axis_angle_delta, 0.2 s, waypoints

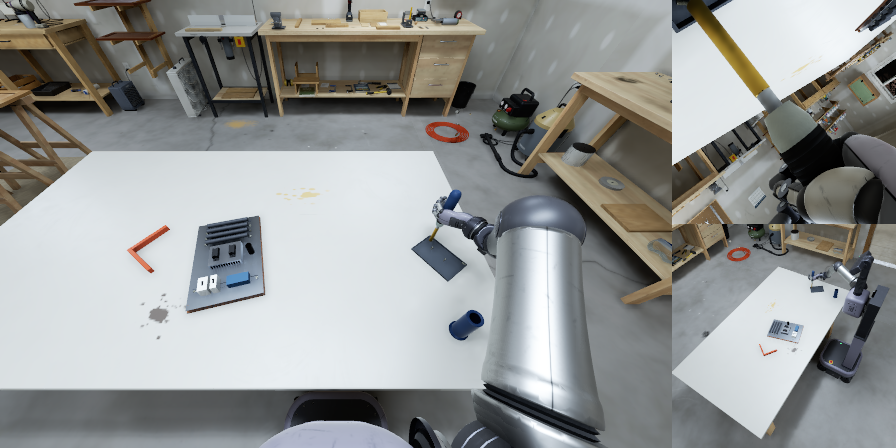R 641 -341 902, 98 -17 -8, 16 97 -16, 0, tips 14 56 98, 17 60 104, 4 31 101, -10 44 100. Base. Head 0 50. Camera 128 -2 1408, 65 0 -76, 0 -100 0

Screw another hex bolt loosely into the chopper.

position: 0.1 0.8 -0.1; rotation: 0.01 0.00 1.00 10.5; thumb: 0.1 1.0 -0.6; index: 0.0 -0.8 -0.1; middle: 0.0 -0.2 -0.1; ring: 0.0 0.0 0.0
base: 0.0 0.0 0.0
